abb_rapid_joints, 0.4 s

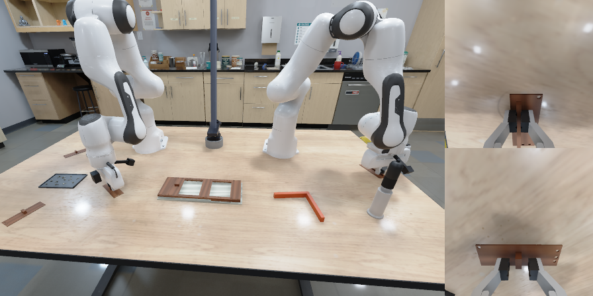R joints 6 18 -2 159 13 3 28, 423 -360 22, -1 0 -100, 61 79 0, 24. L joints -47 25 -13 145 30 11 -72, 234 759 15, 0 0 -100, 28 -96 0, 5. Camera 1050 144 532, -88 -8 -46, -9 100 -1
T_ROB_R: MoveAbsJ [5.6,18.1,-2.4,158.9,13.3,3.4,27.5], vmax, fine, tool0;
T_ROB_R: g_MoveTo 23.7;
T_ROB_L: MoveAbsJ [-47.5,25.4,-13.1,145.4,29.8,11.2,-72.0], vmax, fine, tool0;
T_ROB_L: g_MoveTo 4.5;

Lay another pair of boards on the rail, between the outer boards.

T_ROB_R: MoveAbsJ [4.4,19.4,-1.1,158.7,13.8,2.2,27.0], vmax, fine, tool0;
T_ROB_L: MoveAbsJ [-47.5,25.3,-13.0,145.4,29.8,11.2,-72.0], vmax, fine, tool0;
T_ROB_L: g_MoveTo 0.0;
